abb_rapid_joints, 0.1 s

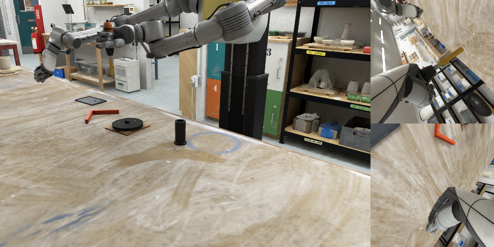R joints 36 61 -39 75 55 -48 -76, 744 -612 155, 52 -64 -56, 31 75 -58, 0, tips 19 45 122, 20 56 123, 7 48 68, -11 47 60. L joints 73 27 -89 98 -17 -73 16, 731 -59 349, 92 38 -7, -37 93 5, 0, tips 22 -64 115, 21 -41 73, 6 -40 72, -10 -37 66. Torso joints 782. Base. Camera 1307 857 457, -69 -63 -35, -67 74 1
T_ROB_R: MoveAbsJ [35.8,61.3,-38.7,75.4,55.0,-48.1,-76.4], vmax, fine, tool0;
T_ROB_R: g_MoveTo 0.0;
T_ROB_R: Set_thumb [18.7,45.0,122.2];
T_ROB_R: Set_index [19.8,56.5,123.1];
T_ROB_R: Set_middle [7.3,48.2,68.1];
T_ROB_R: Set_ring [-11.1,46.9,60.4];
T_ROB_L: MoveAbsJ [73.2,26.7,-89.3,97.9,-16.5,-72.7,16.4], vmax, fine, tool0;
T_ROB_L: g_MoveTo 0.0;
T_ROB_L: Set_thumb [22.5,-63.9,115.2];
T_ROB_L: Set_index [21.4,-40.8,72.8];
T_ROB_L: Set_middle [6.2,-40.1,72.5];
T_ROB_L: Set_ring [-10.1,-36.9,66.2];
Set_torso [781.7];
Set_base [0.0,0.0,0.0];

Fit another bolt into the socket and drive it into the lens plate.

T_ROB_R: MoveAbsJ [33.8,59.8,-35.9,77.7,46.7,-40.6,-71.6], vmax, fine, tool0;
T_ROB_R: Set_thumb [19.5,50.6,119.2];
T_ROB_R: Set_index [20.5,51.5,120.1];
T_ROB_R: Set_ring [-11.1,47.0,60.4];
T_ROB_L: MoveAbsJ [73.3,26.7,-89.1,98.0,-16.2,-72.7,16.4], vmax, fine, tool0;
T_ROB_L: Set_thumb [24.5,-71.1,110.5];
T_ROB_L: Set_index [22.0,-48.7,60.2];
T_ROB_L: Set_middle [5.2,-49.1,63.5];
T_ROB_L: Set_ring [-10.8,-45.0,58.9];
Set_base [0.0,-0.1,0.0];
